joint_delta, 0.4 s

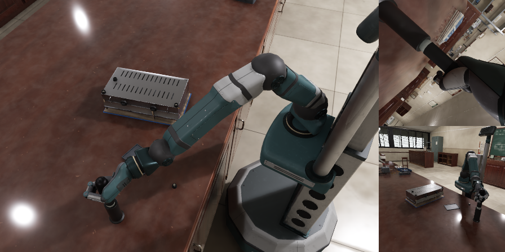R joints -60 38 85 -24 -91, 484 662 183, 92 38 -12, -39 91 -11, 0, tips 34 60 105, 20 38 74, 5 38 74. Torso joints 428. Base. Camera 13 847 944, 34 -53 -78, -84 -54 -1

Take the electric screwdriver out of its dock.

R502472486540502500t501508494i500507484m500505485 B500500500
